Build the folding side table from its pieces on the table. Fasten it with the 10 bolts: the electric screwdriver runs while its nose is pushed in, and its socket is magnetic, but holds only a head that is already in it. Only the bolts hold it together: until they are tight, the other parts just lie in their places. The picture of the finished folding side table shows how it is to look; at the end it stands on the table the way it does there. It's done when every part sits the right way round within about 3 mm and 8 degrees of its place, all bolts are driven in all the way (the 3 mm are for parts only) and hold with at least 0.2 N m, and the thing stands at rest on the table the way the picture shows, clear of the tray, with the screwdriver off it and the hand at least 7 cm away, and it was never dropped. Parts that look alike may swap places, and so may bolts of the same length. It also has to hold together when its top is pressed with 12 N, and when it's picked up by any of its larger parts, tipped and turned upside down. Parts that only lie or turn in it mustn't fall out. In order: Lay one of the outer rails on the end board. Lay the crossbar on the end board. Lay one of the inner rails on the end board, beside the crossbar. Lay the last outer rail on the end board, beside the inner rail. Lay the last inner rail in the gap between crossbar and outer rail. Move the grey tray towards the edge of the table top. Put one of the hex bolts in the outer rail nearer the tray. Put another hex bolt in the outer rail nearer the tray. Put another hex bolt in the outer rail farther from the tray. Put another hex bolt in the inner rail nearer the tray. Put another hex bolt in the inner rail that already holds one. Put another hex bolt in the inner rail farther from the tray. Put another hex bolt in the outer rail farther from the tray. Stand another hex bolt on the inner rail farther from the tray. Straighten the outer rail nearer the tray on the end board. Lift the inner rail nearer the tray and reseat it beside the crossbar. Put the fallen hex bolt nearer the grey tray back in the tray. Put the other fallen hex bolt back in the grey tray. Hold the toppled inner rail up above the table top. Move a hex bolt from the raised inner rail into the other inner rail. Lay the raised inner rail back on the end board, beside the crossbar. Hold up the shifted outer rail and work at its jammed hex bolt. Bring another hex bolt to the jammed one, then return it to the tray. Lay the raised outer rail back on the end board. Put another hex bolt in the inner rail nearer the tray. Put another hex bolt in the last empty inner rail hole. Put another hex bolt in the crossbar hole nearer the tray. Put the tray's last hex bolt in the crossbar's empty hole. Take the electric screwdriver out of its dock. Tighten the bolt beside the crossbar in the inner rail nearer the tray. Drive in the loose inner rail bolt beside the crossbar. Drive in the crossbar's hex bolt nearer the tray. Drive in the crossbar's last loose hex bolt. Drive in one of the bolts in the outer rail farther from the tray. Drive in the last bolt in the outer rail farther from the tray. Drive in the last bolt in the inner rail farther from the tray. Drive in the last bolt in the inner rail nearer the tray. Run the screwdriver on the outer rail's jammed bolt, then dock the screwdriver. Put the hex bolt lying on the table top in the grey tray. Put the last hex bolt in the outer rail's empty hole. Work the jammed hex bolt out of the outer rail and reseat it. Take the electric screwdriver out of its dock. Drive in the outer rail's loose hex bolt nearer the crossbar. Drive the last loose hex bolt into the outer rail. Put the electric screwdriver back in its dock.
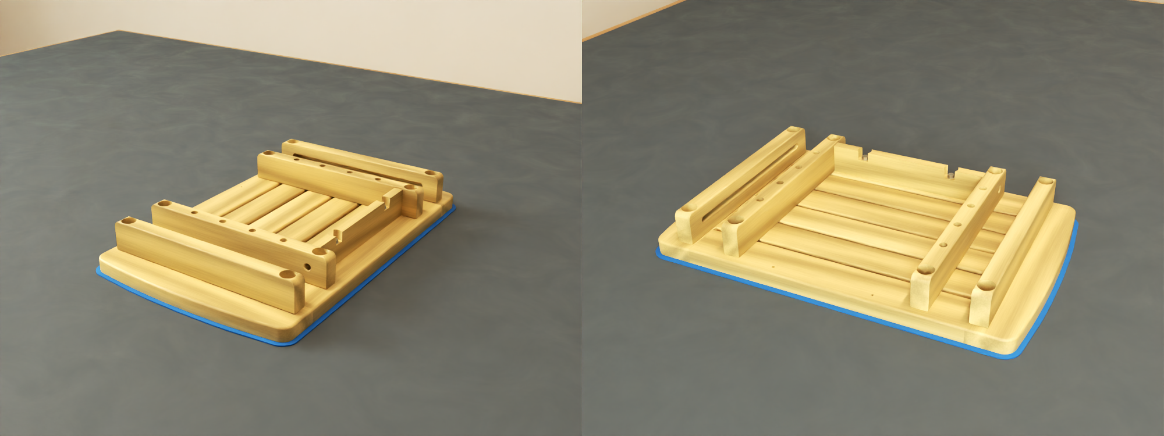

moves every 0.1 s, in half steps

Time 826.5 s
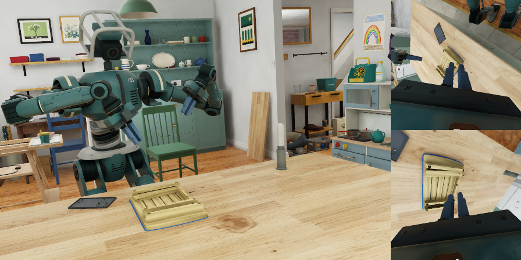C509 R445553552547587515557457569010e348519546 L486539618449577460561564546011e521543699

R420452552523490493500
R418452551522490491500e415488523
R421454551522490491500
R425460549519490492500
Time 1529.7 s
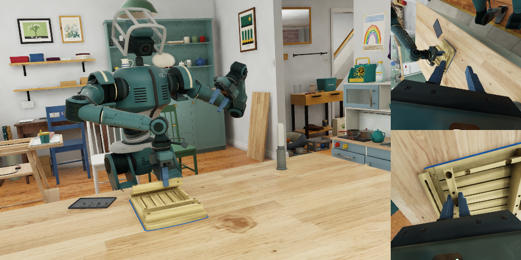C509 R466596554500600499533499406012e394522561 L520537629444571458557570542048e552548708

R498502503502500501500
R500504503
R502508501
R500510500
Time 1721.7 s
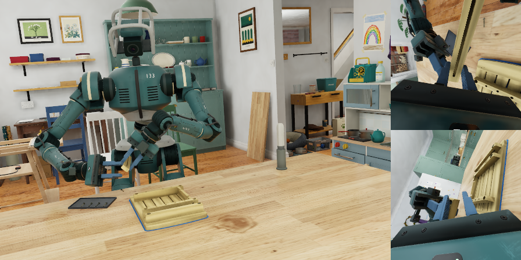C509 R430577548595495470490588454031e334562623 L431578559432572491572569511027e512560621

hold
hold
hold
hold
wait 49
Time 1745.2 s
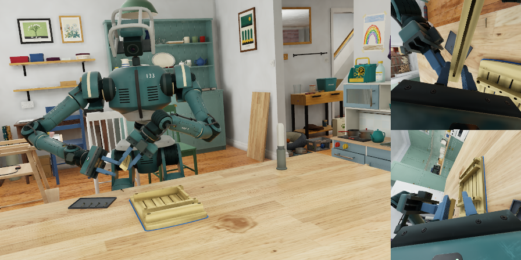C509 R425576549585518451459582459030e322550622 L430577559431571491571570509027e511560621

hold
hold
hold
hold
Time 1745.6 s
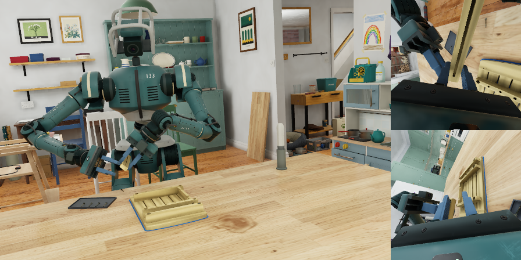C509 R425576549585518451459582459030e322549622 L430577559431571491571570509027e511560621

hold
hold
hold
hold
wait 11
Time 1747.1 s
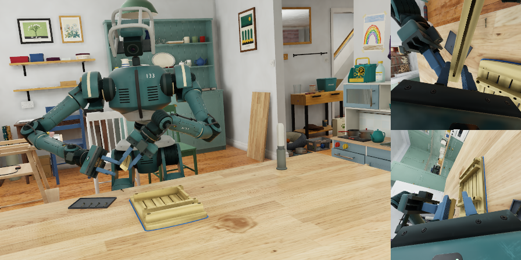C509 R425576549585518451459582459030e322549622 L430577559431571491571570509027e511560621

hold
hold
hold
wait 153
R496496499
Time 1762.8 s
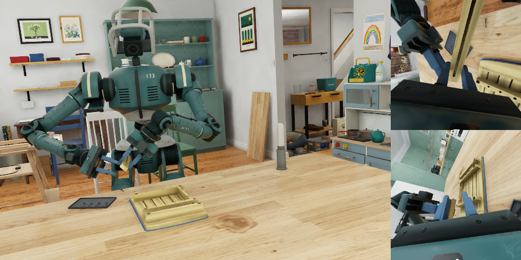C509 R425576549585518451459582459030e322549622 L430577559431571491571570509027e511560621

R481486495
R468476493
R465474493
R470478493
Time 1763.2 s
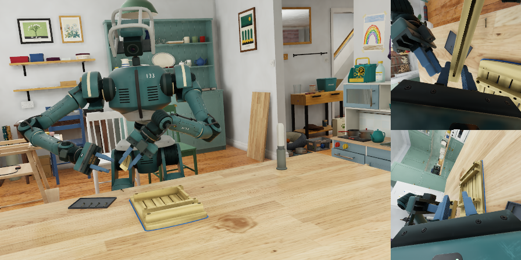C509 R419572547585519451459582460030e318545623 L430577559431571491571570509027e511560621

R484486495
hold
hold
hold
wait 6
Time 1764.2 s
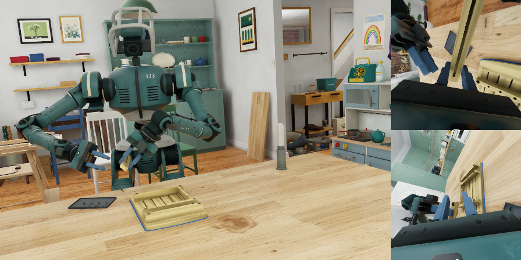C509 R417570547585518451459582459030e317544623 L430577559431571491571570509027e511560621

L510500500
L523500503e522498504
L539498505
L551492506
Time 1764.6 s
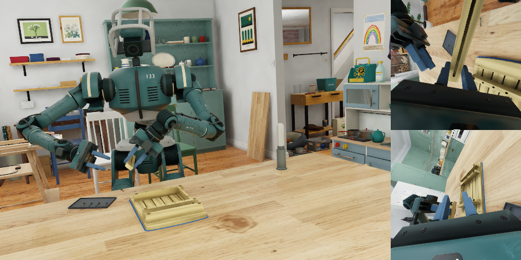C509 R417570547585518451459582459030e317544623 L436576559431571491571570509027e515560622

L556488510497504498500
L558488514493508492500
L562490514490514487500
L565494514486520482500
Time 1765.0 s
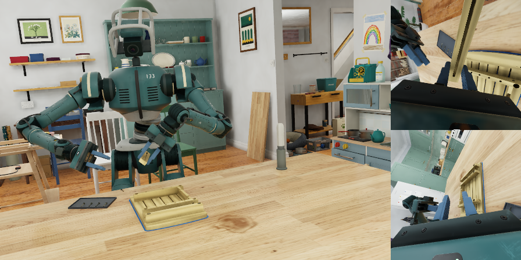C509 R417570547585518451459582459030e317544623 L449574562435576491576565500027e524558625

L565500514483524479500
L565502514481526478500
L564504511484528478500
L564504511484528478500
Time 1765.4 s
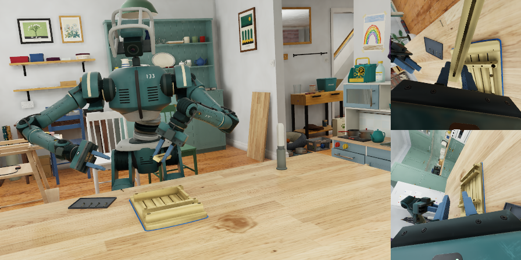C509 R417570547585518451459582459030e317544623 L463574565446584493583551476027e532553627

L564506511487528478500
L563510513487528478500
L562512514489530479500
L563514513489530479500
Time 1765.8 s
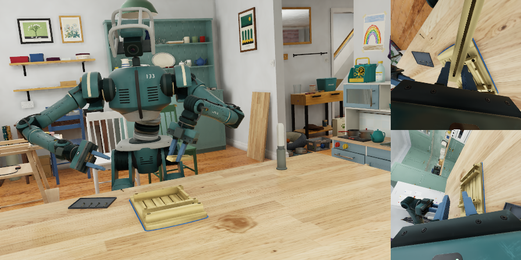C509 R417570547585518451459582459030e317544623 L477576568459591494582534454027e538549630

L564514511489530479500
L563514513491530478500
L565516514491532478500
L565520514493532480500
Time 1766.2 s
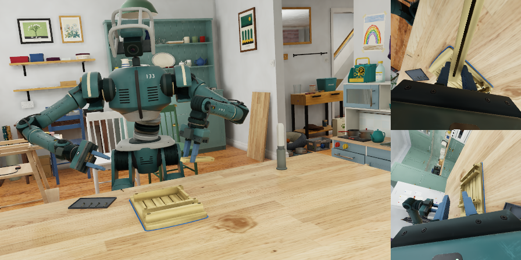C509 R417570547585518451459582459030e317544623 L490580571473596495573517433027e544546634

L562526514496532479500
L562530514497532478500
L559530515497532478500
L555532514497532480500
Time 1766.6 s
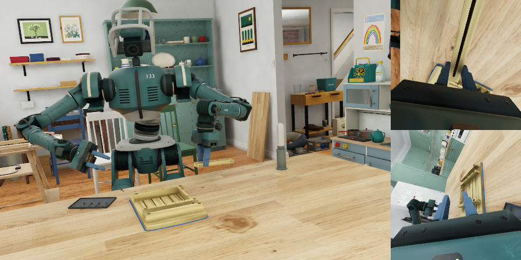C509 R417570547585518451459582459030e317544623 L503586574488599498556505417027e548543638

L546536512499532482500
L537538508501528483500
L522532504501520486500
L512524501500514490500
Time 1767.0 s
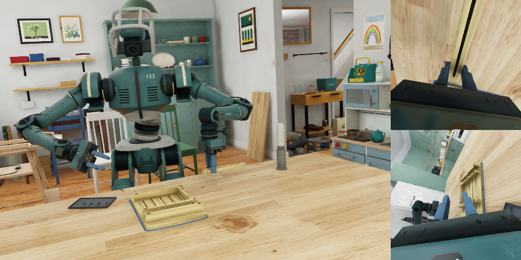C509 R417570547585518451459582459030e317544623 L510593576499600500540500408027e550543640

hold
L500504500
hold
hold
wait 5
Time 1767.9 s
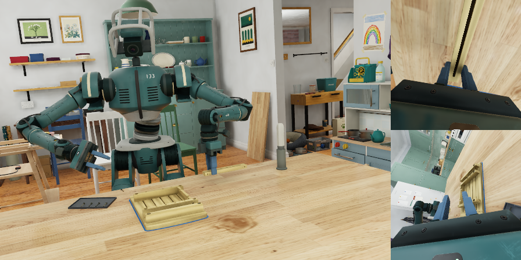C509 R417570547585518451459582459030e317544623 L510594576500600499539499408027e550543640

L500502500497500498500
L501508498492500497500
L501514498485500494500
L502518501479500491500
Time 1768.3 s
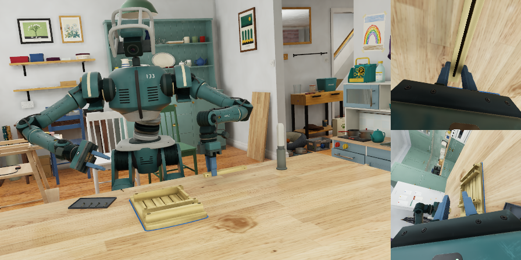C509 R417570547585518451459582459030e317544623 L510597575503600491539491408027e550544642

L502518501474500491500
L500520500471500488500
L500518500470500487500
L500514500468500489500
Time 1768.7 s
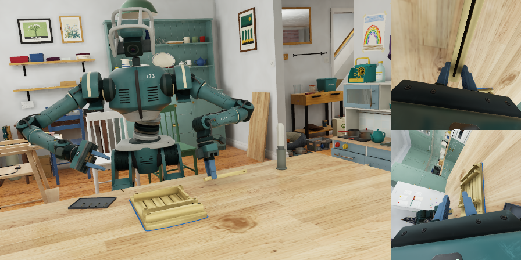C509 R417570547585518451459582459030e317544623 L510601576512595470536468413027e552545648

L502510501470500490500
L499506502471500488500
L499502502470500487500
L499498502470500487500
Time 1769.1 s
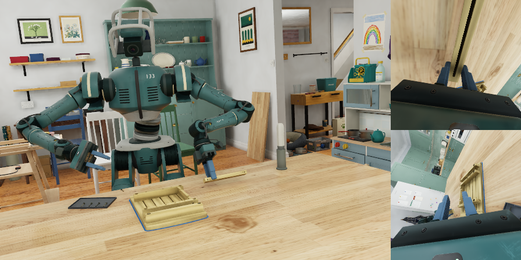C509 R417570547585518451459582459030e317544623 L510602576520584450533446422027e554547653

L499496502470502487500
L499496502470500487500
L500498503470500490500
L498498503470500490500e498510516
